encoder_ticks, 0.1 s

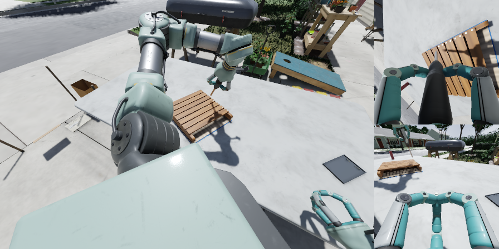R joints 29 40 -46 103 -76 35 -134, 503 -40 867, 34 93 -14, 79 -36 -50, 0, tips 0 -7 133, 7 4 133, -6 4 132. L joints 129 68 -132 110 -142 110 -77, 456 521 983, 16 46 -87, 22 -88 -43, 27, tips 0 21 132, 18 -14 133, -18 -10 132. Torso joints 322. Base. Head 64 50. Camera 58 71 1352, 28 57 -77, 90 -44 0
2375,2500,1529,3216,1178,2442,521,0,0,-7,133,7,4,133,-6,4,132,3516,2823,549,3300,427,3298,1174,27,0,21,132,18,-14,133,-18,-10,132,322,0,0,2048,2776,2622

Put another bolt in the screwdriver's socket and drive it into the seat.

2376,2502,1529,3217,1178,2442,524,0,0,-2,130,1,1,129,-3,2,129,3492,2829,557,3300,415,3288,1181,12,1,5,121,-1,2,116,-2,-1,121,322,0,0,2048,2775,2622
